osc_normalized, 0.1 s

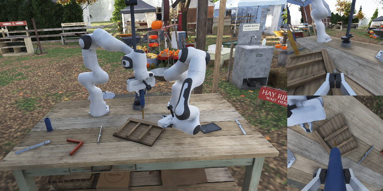R 438 50 321, 1 0 -100, 50 -87 0, 32. L 423 195 123, -76 -64 -6, -64 77 0, 2. Camera 1645 69 798, -93 -1 -38, 1 100 -5

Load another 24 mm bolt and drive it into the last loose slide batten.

[-0.015, 0.135, 0.051, -0.012, 0.011, -0.004, 1.00, 0.000, 0.000, 0.000, 0.000, 0.000, 0.000, 1.00]
